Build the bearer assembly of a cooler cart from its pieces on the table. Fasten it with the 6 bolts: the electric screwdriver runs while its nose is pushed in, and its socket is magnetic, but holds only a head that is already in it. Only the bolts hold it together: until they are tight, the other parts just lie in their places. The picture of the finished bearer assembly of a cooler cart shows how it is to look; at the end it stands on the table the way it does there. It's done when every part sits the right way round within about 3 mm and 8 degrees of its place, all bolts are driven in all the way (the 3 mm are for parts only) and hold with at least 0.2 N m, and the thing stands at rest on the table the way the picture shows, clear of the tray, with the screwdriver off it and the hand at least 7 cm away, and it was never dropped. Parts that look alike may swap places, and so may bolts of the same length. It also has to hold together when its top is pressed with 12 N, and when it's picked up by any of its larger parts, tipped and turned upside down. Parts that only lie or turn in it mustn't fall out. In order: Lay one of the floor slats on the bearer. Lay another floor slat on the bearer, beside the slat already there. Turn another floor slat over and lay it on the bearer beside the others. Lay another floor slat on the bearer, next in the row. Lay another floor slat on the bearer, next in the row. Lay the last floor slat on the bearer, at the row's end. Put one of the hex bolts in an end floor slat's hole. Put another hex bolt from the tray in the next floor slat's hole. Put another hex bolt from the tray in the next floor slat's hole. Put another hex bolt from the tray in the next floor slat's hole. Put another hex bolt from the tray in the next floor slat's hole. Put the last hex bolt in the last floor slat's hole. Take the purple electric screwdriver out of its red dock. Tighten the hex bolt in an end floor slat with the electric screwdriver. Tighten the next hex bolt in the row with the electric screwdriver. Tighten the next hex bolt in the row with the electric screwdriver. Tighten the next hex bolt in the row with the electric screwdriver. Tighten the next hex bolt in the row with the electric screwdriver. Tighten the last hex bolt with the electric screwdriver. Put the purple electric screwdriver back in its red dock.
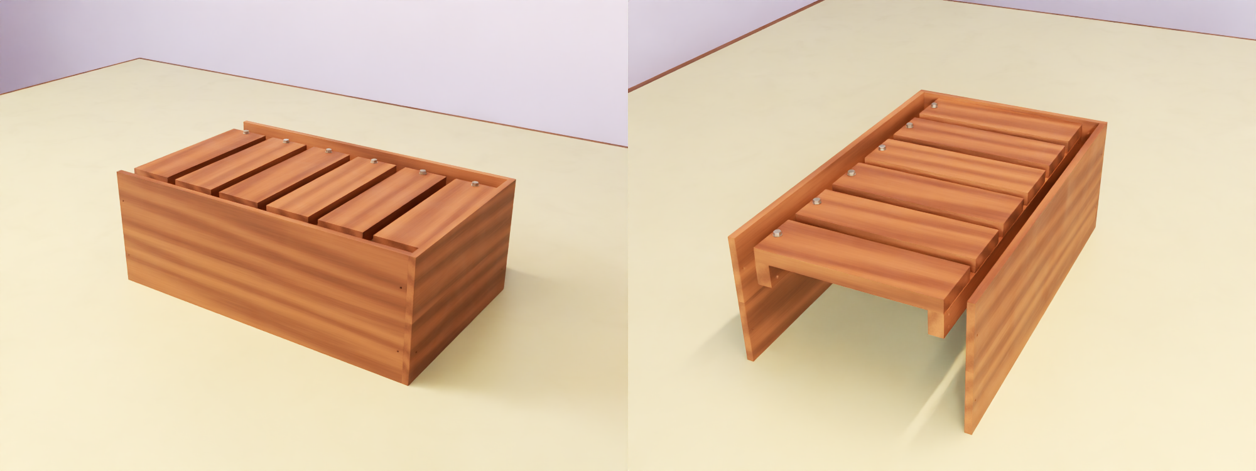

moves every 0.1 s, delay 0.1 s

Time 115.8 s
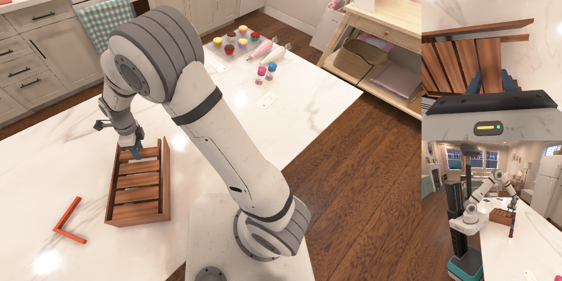C557 R430658333502599483488517598043e483535304 E500558

R500504500
hold
hold
hold
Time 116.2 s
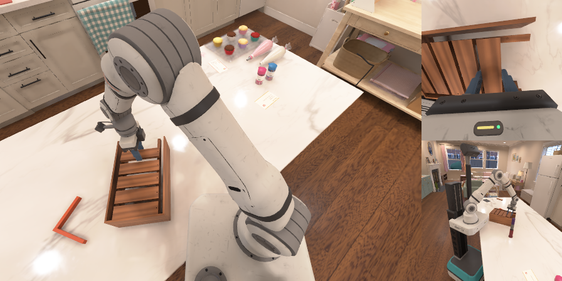C557 R430659333503599484487517598043e482536305 E500558

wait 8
R499500499
hold
hold
R500500500
hold
hold
hold
hold
hold
hold
R500500500500500500514
R500500500500500500507
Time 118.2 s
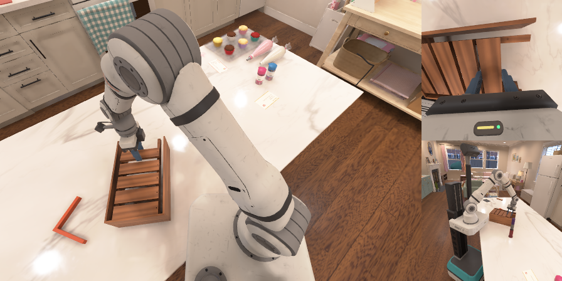C557 R430659333502599483487517598043e482536305 E500558

hold
hold
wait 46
R500499500
R500497500
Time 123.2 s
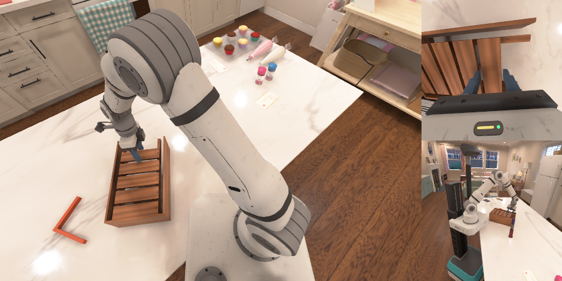C557 R430660333502599483487517598050e482536305 E500558

R502491501
R505484502
R511476505502500500500
R518470507503500500500
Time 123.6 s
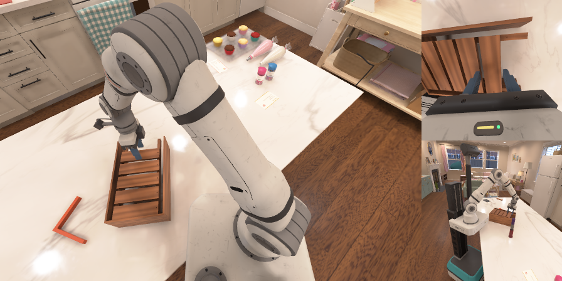C557 R432653334502599484487516598050e486532303 E500558

R526466510503500500500
R533466513503500500500
R538468515503500501500
R541471516504500501500
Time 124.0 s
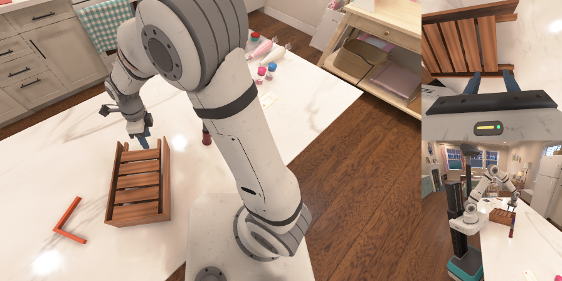C557 R443641338501599488488512599050e495525299 E500558

R543473517504500500500
R543474517504500499500
R542476516504500500500
R540478516503500500500
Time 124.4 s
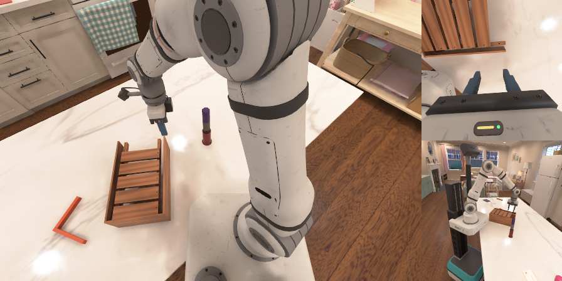C557 R461629345500600494487506599050e510517294 E500558

R538480515503500500500
R534483514503500499500
R529485511503500500500
R525487510502500500500
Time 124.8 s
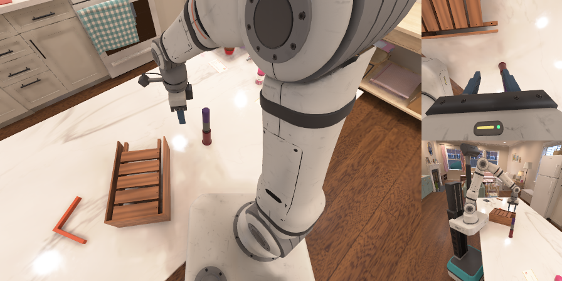C557 R476621351500600499487501599050e520513289 E500558

R521489508502500500500
R516492506
R510495504501500499500
R506497503
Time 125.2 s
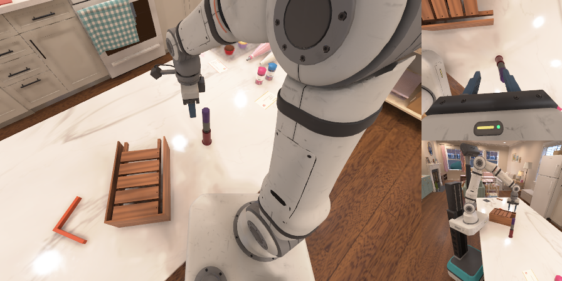C557 R485617354499600501487499599050e525512285 E500558

R503498502
hold
hold
hold
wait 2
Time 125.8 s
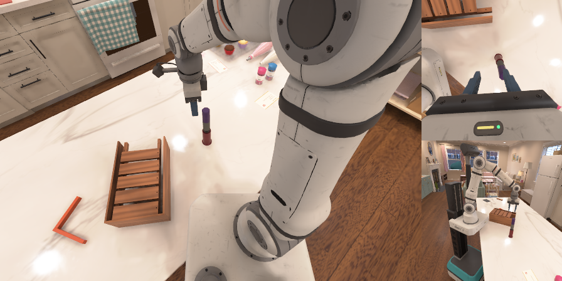C557 R486616355500600501487499599050e526512285 E500558

R499500500 B500500504
R497500498500499500500 B500500509
R494500497500498500500 B499500516
R490500495500497500500 B499500524
R488499493500497500500 B500500531
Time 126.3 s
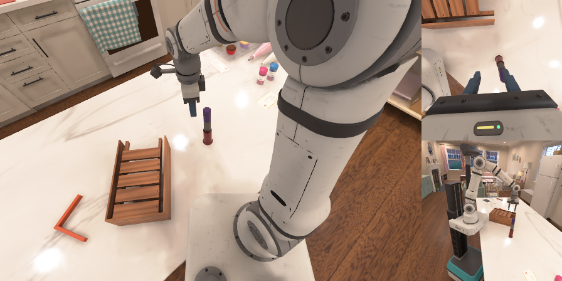C557 R483616354500600501485499599050e525512285 E500558

R487500494500497500500 B500501539
R488500493500497500500 B499500545
R489500492500497500500 B499501552
R488500493500497501500 B498501560
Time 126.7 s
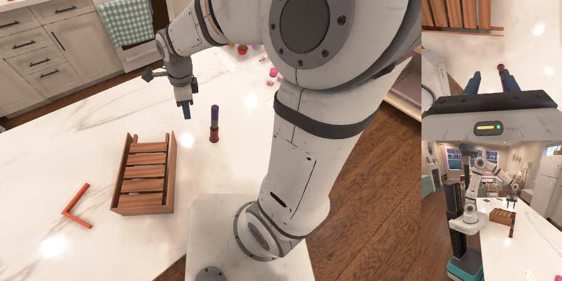C557 R479616351500600501481499598050e525512285 E500558

R487500494500496501500 B498502566
R488500493500496500500 B498502572
R488500492500497500500 B499503578
R489500494500498500500 B499503584
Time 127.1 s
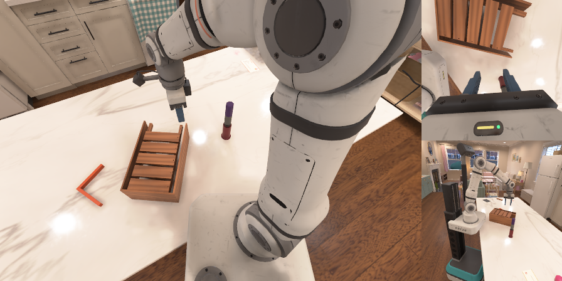C557 R474617348500600501476499597050e523512285 E500558

R490499493500497500500 B499503589
R490499493500497500500 B499504594
R489500495500497500500 B499505600
R491500495 B498505604
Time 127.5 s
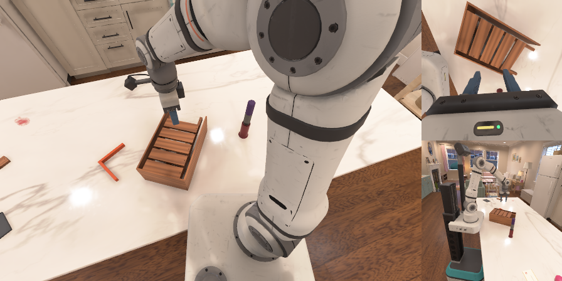C557 R469616345500600501472499596050e522512284 E500558

R493500494500498501500 B498506608
R492500494500498501500 B498507610
R492501497500498500500 B497507612
R496500497 B495506616
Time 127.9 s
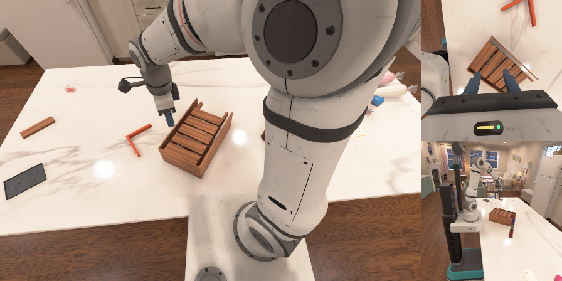C558 R466617343500600501469499595050e522512284 E500558

R496498494500499500500 B497509617
R492501498 B497510617
R495502501 B493506615
R504497495 B494509619
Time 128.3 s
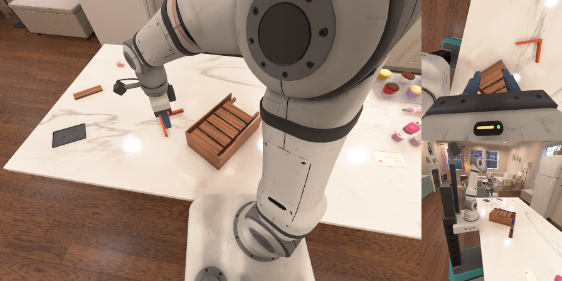C557 R464617342500600501468499595050e519512283 E500558

R499499499 B497514613
B496511611
R506499502 B495508611
B500514610
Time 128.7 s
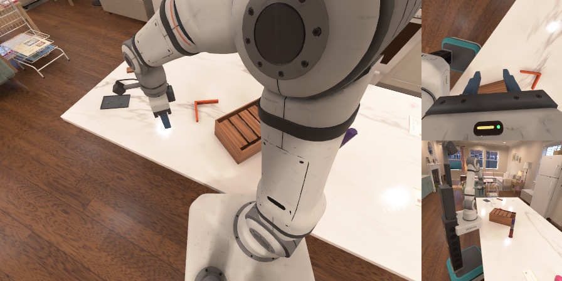C557 R463617342500600501468500595050e520513285 E500558

R495504507500501500500 B500514606
R502503506500502500500 B497508600
R514494496 B499510606
R501500501 B502515602
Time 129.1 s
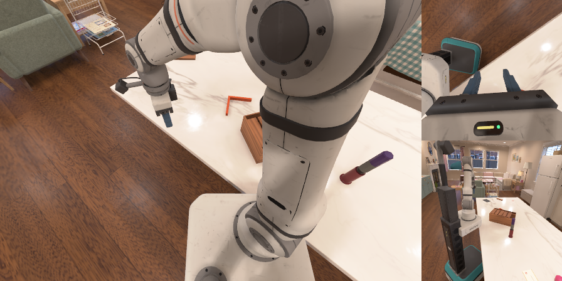C557 R464615344499600502470498595050e519513287 E500558

R494506507499501499500 B500510595
R512497501 B499507596
R511495498501501500500 B503513591
R497506510499502499500 B502511583
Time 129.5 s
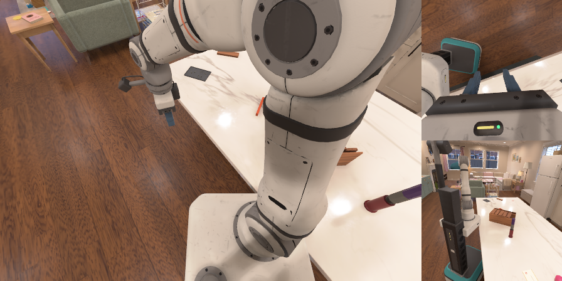C557 R467616345499600502471498596050e520512284 E500558

R508502509499503500500 B498506576
R517494499 B500509579
R502501505500501500500 B501512574
R499505508499502499500 B497508567
